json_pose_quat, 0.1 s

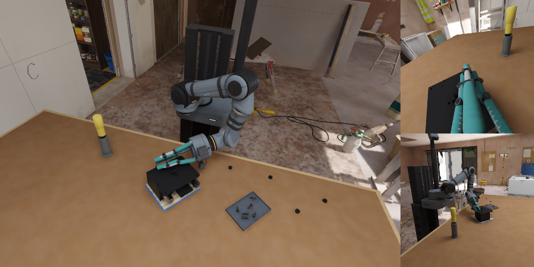R 496 -27 106, 60 -78 -18, -65 -60 46, 20. Base. Camera 999 224 704, -76 -16 -63, -26 96 8
{"arm": {"position": [0.496, -0.027, 0.106], "rotation": [0.413, 0.751, -0.165, 0.488], "gripper": 0.020}, "base": [0.000, 0.000, 0.000]}

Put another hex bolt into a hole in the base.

{"arm": {"position": [0.496, -0.020, 0.125], "rotation": [0.420, 0.761, -0.149, 0.472]}}
